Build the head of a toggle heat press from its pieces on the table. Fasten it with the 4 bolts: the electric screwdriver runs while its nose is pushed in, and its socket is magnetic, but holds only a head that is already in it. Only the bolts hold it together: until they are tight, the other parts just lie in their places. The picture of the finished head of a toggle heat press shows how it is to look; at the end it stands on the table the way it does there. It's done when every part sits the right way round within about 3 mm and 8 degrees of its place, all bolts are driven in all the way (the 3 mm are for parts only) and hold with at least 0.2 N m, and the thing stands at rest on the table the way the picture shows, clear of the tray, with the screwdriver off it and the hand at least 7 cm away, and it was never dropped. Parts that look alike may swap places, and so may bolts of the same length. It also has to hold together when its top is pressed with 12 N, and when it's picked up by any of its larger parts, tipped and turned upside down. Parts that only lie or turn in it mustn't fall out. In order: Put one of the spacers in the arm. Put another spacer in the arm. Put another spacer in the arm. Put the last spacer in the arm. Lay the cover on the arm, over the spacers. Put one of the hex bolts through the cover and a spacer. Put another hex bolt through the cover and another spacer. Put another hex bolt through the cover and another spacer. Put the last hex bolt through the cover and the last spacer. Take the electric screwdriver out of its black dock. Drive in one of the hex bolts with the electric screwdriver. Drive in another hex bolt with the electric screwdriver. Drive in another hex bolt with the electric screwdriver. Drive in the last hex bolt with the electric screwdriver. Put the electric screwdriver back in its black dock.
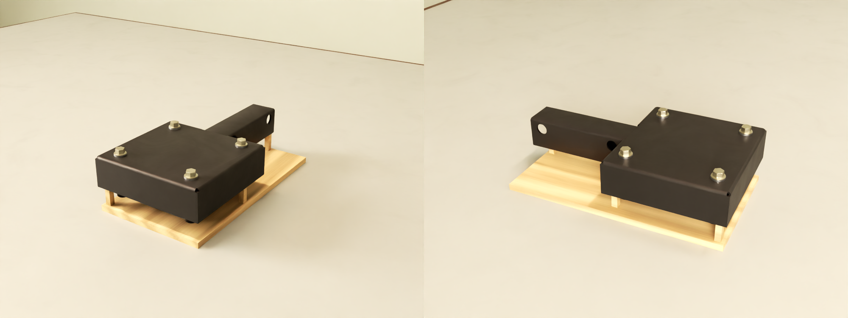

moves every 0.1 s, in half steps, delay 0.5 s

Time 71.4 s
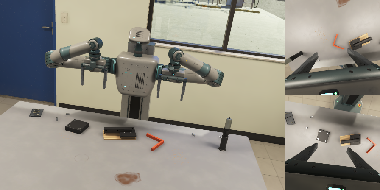C523 R441673682499600500599501486128e371644712 L557670653500600499401500514128e626640685

R500498502 L500498502
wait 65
R500494502 L500494502
R500486502 L500486502
R500476504e500480498 L498474504e498478498
R500466504e500466498 L498464504e500464498
R500456504e498456498 L500454504e500454498
R498448502e500450498 L500448502e500450496
R498438502e500442498 L500438502e498442496
R500428502e500432498 L500430502e498432496
R500422502e500426498 L500422504e498424496
R500416502e500420496 L500416504e500418496
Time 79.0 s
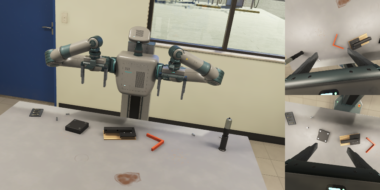C523 R441670682499600500599501486128e372641712 L557667653500600499401500514128e626637685

R500412502e500414494 L500410502e500412494
R500408502e497410492 L500408502e501408492
R500406504e495406490 L498406502e503406488
R500404502e493404488 L498404502e505404486
R500406504e491402487 L500404502e507402483
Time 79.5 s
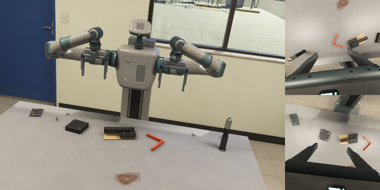C523 R440656682499600500599501486128e372627713 L557653653500600499401500514128e626623685

R500408504e489404483 L500408502e510402479
R500410502e486406479 L500410504e512404477
R500414502e484408477 L500416504e516406473
R500420502e482410475 L500420502e518410471
R500428504e480416473 L500426502e520414468
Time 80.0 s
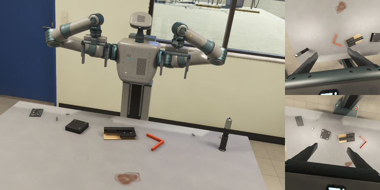C523 R440636682499600500599501486128e373608714 L557633653500600499401500514128e624604687

R498436504e478424472 L500434502e522420466
R498444502e478432470 L500442504e523428464
R498452502e477440468 L498454504e523440462
R500462502e477450468 L498464502e523450462
R500474502e478462470 L500474502e521460464
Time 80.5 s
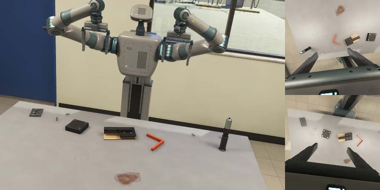C523 R441617682499600500599501486128e374590716 L557614653500600499401500514128e623586689

R500486504e480474471 L500484502e520472468
Re482484475 Le518482471
Re486492477 Le514490473
Re489496481 Le510494479
hold
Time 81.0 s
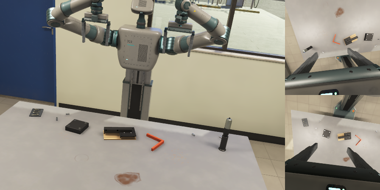C523 R440605682499600500599501486128e374578715 L557602653500600499401500514128e623574689

hold
hold
hold
hold
hold
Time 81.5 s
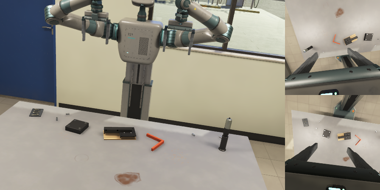C523 R441604682499600500599501486128e372575713 L557600652500600499401500514128e625571686

hold
hold
hold
hold
hold
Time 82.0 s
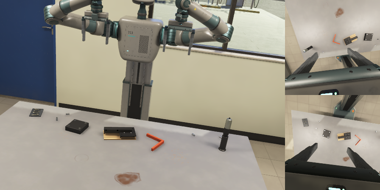C523 R441604682499600500599501486128e372575713 L557600653500600499401500514128e626571685

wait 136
L500498504500500500460
L506506504498498500460
L516516503496498498460e517498513
R500498502 L534534503494494496460e536496529
L553552506492492495460e552492546
L569572507490488495470e565498559
L581584506487488493500
L587592505487486493500
L589594503485486493500e568554553
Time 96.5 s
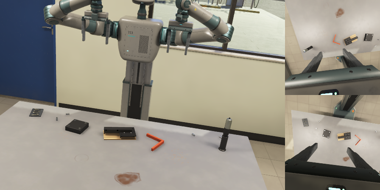C523 R440604682499600500599501486128e372575713 L558602652500600498401500513088e627571686

L589594503485486493500
L589594503485486493500
L589596505485486493500
L589596505483486493500
L589594503484486495500
